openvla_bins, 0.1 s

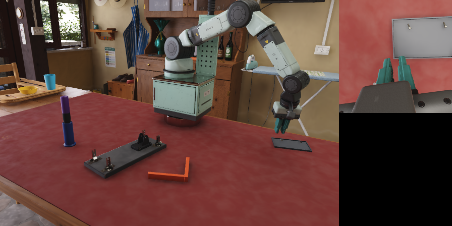R 463 69 1043, -1 82 57, 99 7 -8, 14. Camera 1240, 2 -94 -33

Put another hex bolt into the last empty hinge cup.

145 127 133 130 121 125 38
